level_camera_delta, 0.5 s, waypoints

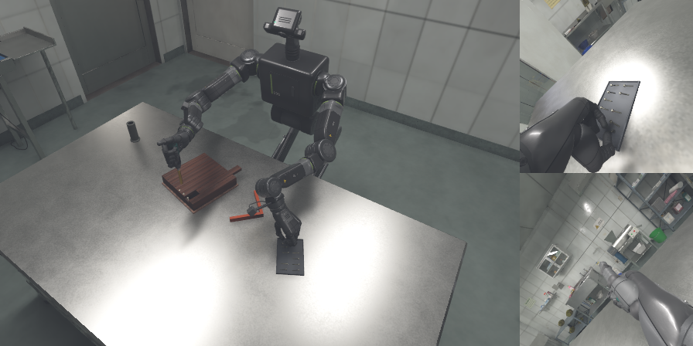R -270 771 906, 44 0 -90, -90 0 -44, 0, tips 65 95 80, 22 48 74, 5 46 74, -12 44 73, -30 50 75. L 98 1048 765, 0 100 0, -72 0 70, 0, tips 17 -36 106, 19 -58 108, 6 -43 74, -10 -40 66, -21 -39 60. Base. Camera 1059, 0 68 73, 100 -1 0

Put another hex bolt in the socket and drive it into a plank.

R500500500500500500500t499500500i500500498m500500497r500500497l500500499 L500510500500500500499t500500501i500500500m500500500r500500499l500500500 B500500500
